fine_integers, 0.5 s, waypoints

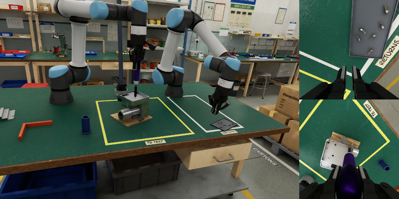R 453 -12 332, 0 0 -100, 71 -71 0, 34. L 584 423 97, -7 -13 -99, 91 41 -11, 11. Camera 1445 -292 544, -88 32 -36, 32 95 7
45279,-1213,33211,28994,12015,-53,3368,58405,42265,9742,16889,26209,-2280,1100

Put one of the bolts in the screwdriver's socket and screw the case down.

45228,-1234,33336,29096,12061,70,2391,60456,47927,5891,23402,20924,-113,1100
